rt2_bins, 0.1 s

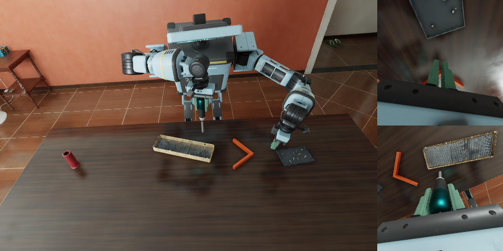R 484 -12 263, 1 0 -100, -27 -96 0, 34. L 576 318 81, -4 -21 -98, 92 -39 4, 7. Base. Camera 1240 -22 887, -72 -5 -69, 0 100 -8

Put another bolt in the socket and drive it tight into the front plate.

0 125 134 130 128 128 128 209 130 144 125 134 131 157 235 128 128 128
